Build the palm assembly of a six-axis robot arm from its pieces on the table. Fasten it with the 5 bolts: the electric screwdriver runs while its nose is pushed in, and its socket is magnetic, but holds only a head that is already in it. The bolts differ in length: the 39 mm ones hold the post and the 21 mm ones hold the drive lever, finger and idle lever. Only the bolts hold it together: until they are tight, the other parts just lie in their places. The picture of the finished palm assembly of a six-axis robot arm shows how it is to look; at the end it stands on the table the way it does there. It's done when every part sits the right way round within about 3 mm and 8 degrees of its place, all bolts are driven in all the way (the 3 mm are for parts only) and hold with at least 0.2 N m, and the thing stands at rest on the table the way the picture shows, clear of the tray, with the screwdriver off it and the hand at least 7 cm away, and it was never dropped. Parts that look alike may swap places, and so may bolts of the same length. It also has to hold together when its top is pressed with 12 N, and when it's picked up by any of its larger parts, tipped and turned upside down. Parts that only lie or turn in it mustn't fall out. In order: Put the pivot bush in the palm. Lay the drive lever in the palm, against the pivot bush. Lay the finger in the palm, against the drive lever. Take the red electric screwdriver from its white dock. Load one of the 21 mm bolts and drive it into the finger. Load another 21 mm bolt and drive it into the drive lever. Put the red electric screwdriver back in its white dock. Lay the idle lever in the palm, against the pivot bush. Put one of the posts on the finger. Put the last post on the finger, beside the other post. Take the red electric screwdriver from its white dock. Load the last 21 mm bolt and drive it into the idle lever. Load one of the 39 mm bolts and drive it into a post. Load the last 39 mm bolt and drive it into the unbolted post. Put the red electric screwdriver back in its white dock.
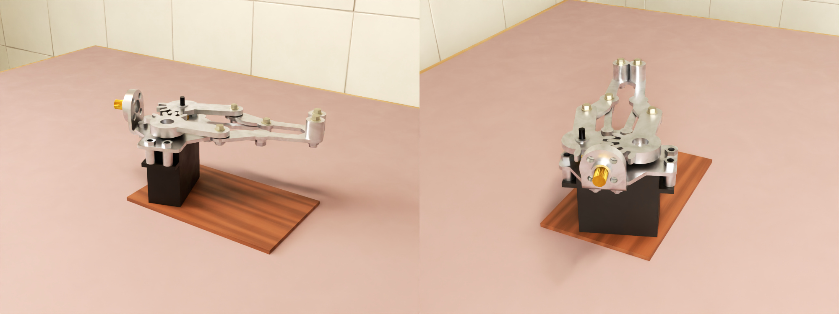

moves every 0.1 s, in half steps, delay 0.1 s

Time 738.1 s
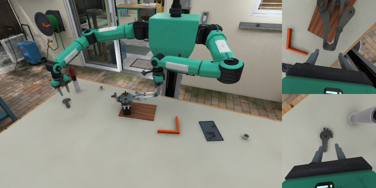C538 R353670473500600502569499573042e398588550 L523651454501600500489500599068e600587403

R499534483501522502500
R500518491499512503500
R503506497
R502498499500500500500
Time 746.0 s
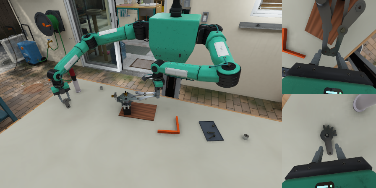C538 R352678468499600502580499559042e399593542 L523661454501600500488500599049e599592404

hold
hold
hold
hold
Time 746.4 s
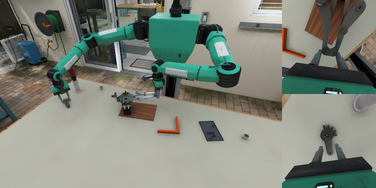C538 R352678468499600502580499559042e399593542 L523661454501600500488500599049e600592404

hold
hold
hold
hold
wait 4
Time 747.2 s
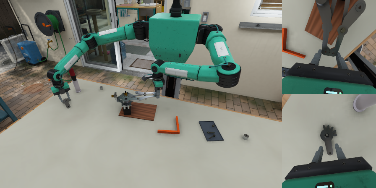C538 R352678468499600502580499559042e399593542 L523661454501600500488500599049e600592404

hold
hold
hold
hold
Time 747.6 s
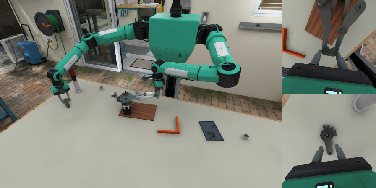C538 R352678468499600502580499559042e399593542 L523661454501600500488500599049e600592404

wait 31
L499498503501502502514
hold
L501498502
hold
L504498500
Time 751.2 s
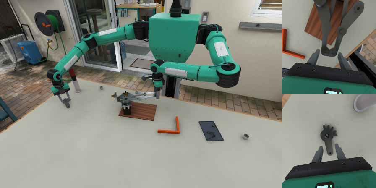C538 R352679468499600502580499559042e399593542 L522661454500600500489500599063e599592404

L504490500
L503480501
L501468502
L501460502
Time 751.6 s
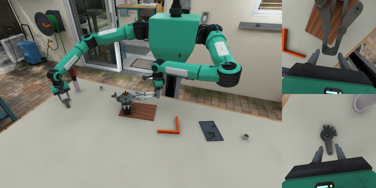C538 R352678468499600502580499559042e399593542 L523659454500600500489500599063e600591404

L501464502
L503474501
L503484501
hold
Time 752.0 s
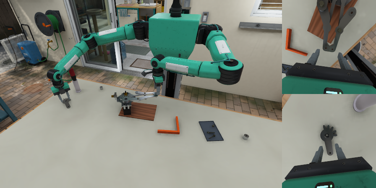C538 R352679468499600502580499559042e399593542 L523652454500600500489500599063e600588403

hold
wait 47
R503500501
R503506501
R502514499498502501500
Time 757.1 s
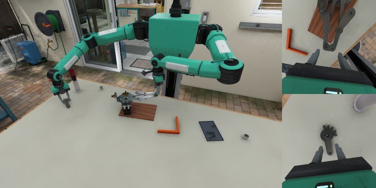C538 R352679468499600502580499559042e399593542 L523651454500600500489500599063e600587403

R500522500
R500528500
R500528500
R502522499
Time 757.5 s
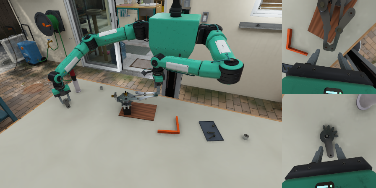C538 R352684468499600502581500559042e400595541 L523651454500600500489500599063e600587403

R503514501
R502506504
hold
R503498501
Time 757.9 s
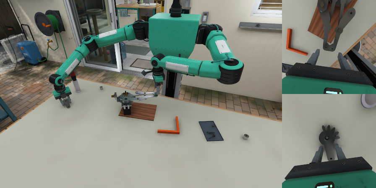C538 R352688468499600501581500559042e400597539 L523651454500600500489500599063e600587403

R503498501500500500476
hold
hold
hold
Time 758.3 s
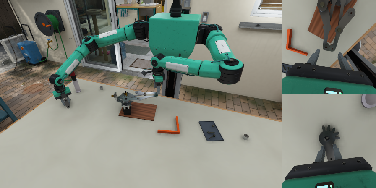C538 R352688468499600502581500559027e400597539 L523651454500600500489500599063e600587403

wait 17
R503492501 L503498501499500503478
R504486500498502501500 L502496499500500504500
R513476499499506498500 L502494495503502507500
R526466495498512495500 L502492490505502511500
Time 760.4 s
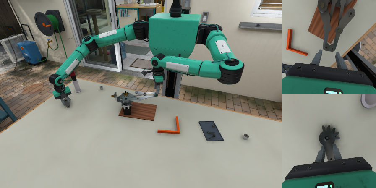C538 R352687468499600501581500558027e400596540 L522651454499600500489500599041e601587403

R545460487497518488500 L501490487505504515500
R564454481495528485500 L499486483507506521500
R581450475495536478500e497480512 L500484480509506525500
R595448472495542474500 L501482478509506526500
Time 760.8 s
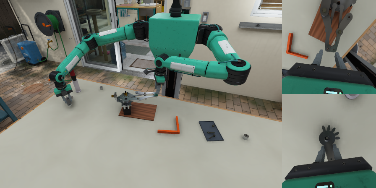C538 R360680465506600499588495547027e399593544 L522649451488599504492495600041e609588402

R601450471499546472500 L498482477508506529500
R603452470500546470500 L498482477508506529500
R603452470502544469500 L498480477508508529500
R602452468503544468500 L499480478508508529500
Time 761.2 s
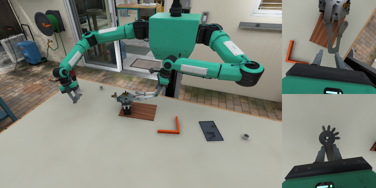C538 R380670459524597492596478517027e399590548 L521646446469594512499487599041e624591403

R604452468505544467500 L499480478508506529500
R604450468507544466500 L498478477508506529500
R603450470510542467500 L498478477508506529500
R601450471512540467500 L500480476507506530500
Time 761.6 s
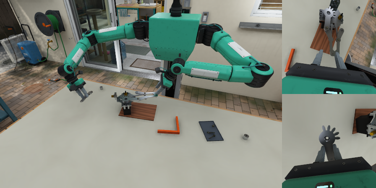C538 R402660452542590485589456485027e399589549 L521641441451585519507482598041e638595406

R603448470513540464500e499496492 L500480476507506530500
R604448472514538463500 L500478476507506532500
R601448471516536462500 L500476476507504532500e541518519
R603448470518534462500 L500476476507504530500
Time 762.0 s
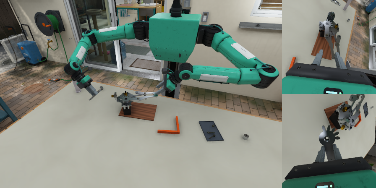C538 R423650446557579478567440457027e398588549 L520637435435571526516479596041e649600411

R602450468521534463500e501502478 L500476476505504531500
R600450469523532462500 L502476475505504531500
R601452471524530459500 L503478477505504531500
R601456471524528459500 L502478475505504531500
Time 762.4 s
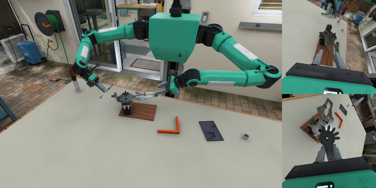C538 R444640439571565473535434434027e398589546 L520632430421554531524480595041e656603415

R600456469525526458500 L502474475505504531500
R600456469527524457500 L502474475505502531500
R601458471530522459500e506512458 L503476477505502531500
R602458473530520459500 L503476477505502531500
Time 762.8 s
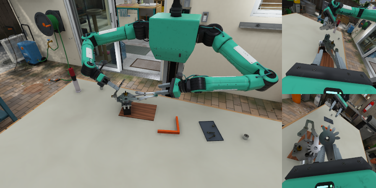C538 R465631432583547469501443418027e399592540 L520627424413534534530482594041e660612421

R603458470531518456500 L503476477505502531500
R603460470531516456500 L501476478504500529500
R601460471532514458500 L502480479504500524500
R601460471533510455500 L502482484503500521500
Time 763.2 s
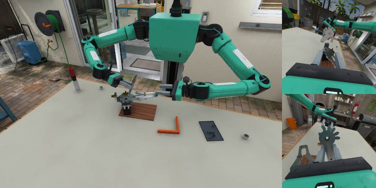C538 R487622426590527466475468409027e401596530 L520622419408513536535486593041e660624427

R593464472532508458500 L504486489501500517500
R582468477527506462500 L503490492501500513500
R566474482522504471500 L501492497501500508500
R545484489515502480500
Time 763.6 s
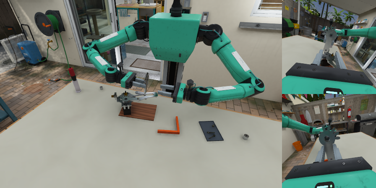C538 R506615420593507464464499407027e406603518 L521620415407501536536489593041e658630430

R528490494510500487500 L501498502
hold
hold
hold
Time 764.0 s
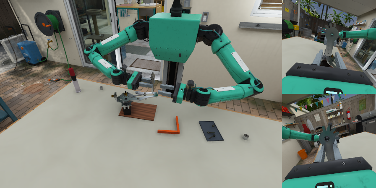C538 R513613418593500464464511407027e409607514 L521619415407500536536489593041e658631431

hold
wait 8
L499498503
L493498505
L484498509
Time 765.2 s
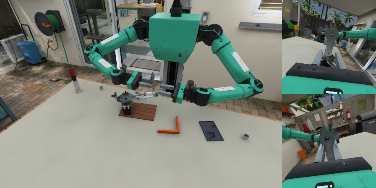C538 R513613418593500464464511407027e409607514 L521619415407500536536489593041e658631431

L475498513
L470498515500502500500
L470498515
L471498515
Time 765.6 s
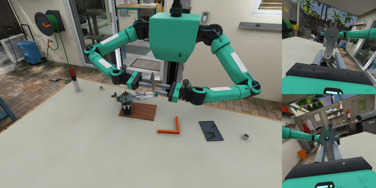C538 R513613418593500464464511407027e409607514 L515619418407500537537489592041e654632429

L481498511
L490498507
hold
L499498503
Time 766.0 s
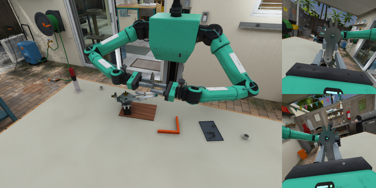C538 R513613418593500464464511407027e409607514 L511619419407500537537489592041e650633428

L501498502500500500476
hold
hold
hold
